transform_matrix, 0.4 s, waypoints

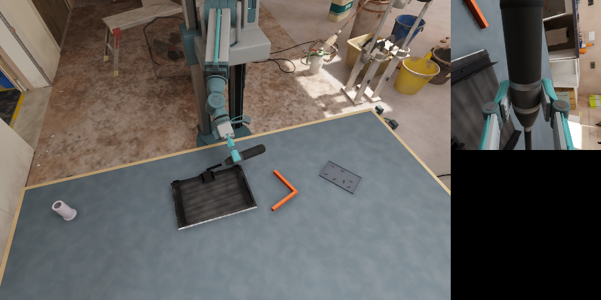R 678 -118 180, 91 10 -39, 41 -19 89, 34. Base. Camera 1177 -277 909, -59 14 -79, 27 96 -3
matrix: -0.017 0.406 0.914 0.678 0.976 -0.190 0.103 -0.118 0.215 0.894 -0.393 0.180; gripper: 0.034
base: 0.000 0.000 0.000

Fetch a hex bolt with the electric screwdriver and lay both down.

matrix: 0.036 0.297 0.954 0.655 0.738 -0.652 0.175 -0.164 0.674 0.697 -0.243 0.200; gripper: 0.024
